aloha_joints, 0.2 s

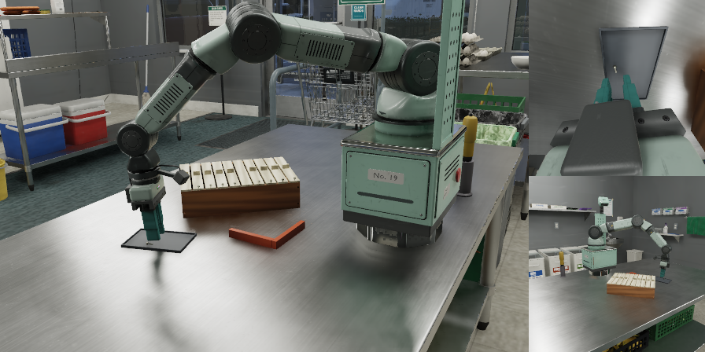R joints -49 71 -17 68 23 48 0, 451 345 36, -6 -4 -100, 44 -90 1, 24. Camera -332 1118 513, 51 -80 -31, -85 -53 -3
[-0.853, 1.236, -0.302, 1.189, 0.403, 0.844, 0.001, 0.26]

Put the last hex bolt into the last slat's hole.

[-0.850, 1.238, -0.298, 1.190, 0.404, 0.836, -0.004, 0.26]
